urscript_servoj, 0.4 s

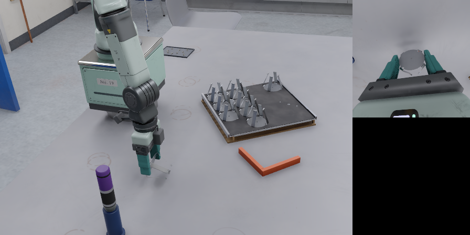R joints 64 50 13 119 -39 15 -21, 242 -357 59, 1 0 -100, -3 100 0, 64. Camera 714 -1230 812, -34 78 -52, 93 36 -7
servoj([1.1217, 0.8743, 0.2193, 2.0695, -0.6736, 0.2636, -0.3585])
rq_move(80)

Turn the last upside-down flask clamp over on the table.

servoj([1.4784, 0.9549, 0.3880, 2.1740, -0.7755, -0.0935, -0.5107])
rq_move(88)
